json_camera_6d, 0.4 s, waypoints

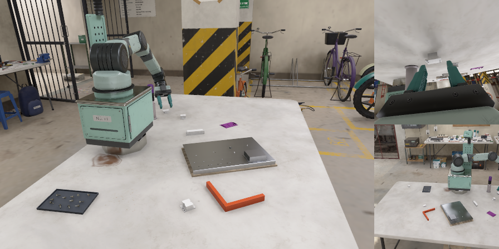R -124 -112 1537, 25 90 -36, 95 -14 29, 50. Camera 1271, -2 -93 -37
{"arm": {"position": [-0.124, -0.112, 1.537], "rotation": [-0.210, 0.416, 0.885, 0.946, -0.142, 0.291], "gripper": 0.050}}

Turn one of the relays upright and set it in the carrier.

{"arm": {"position": [-0.128, -0.091, 1.541], "rotation": [-0.211, 0.415, 0.885, 0.946, -0.141, 0.292], "gripper": 0.050}}
